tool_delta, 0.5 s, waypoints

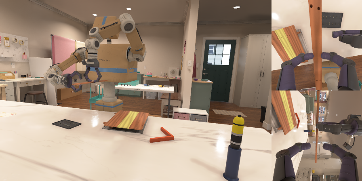R -324 118 994, 92 0 -40, 0 -100 0, 30, tips 0 -23 130, 0 23 131. L -265 123 1020, 0 100 0, -92 0 40, 17, tips 0 18 130, 0 -15 130. Base. Camera 378, 1 16 99, 100 -4 0

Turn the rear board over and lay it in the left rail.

R498501552500499500501t500500500i500500500 L500500500500500500485t500487493i500520486 B500500500
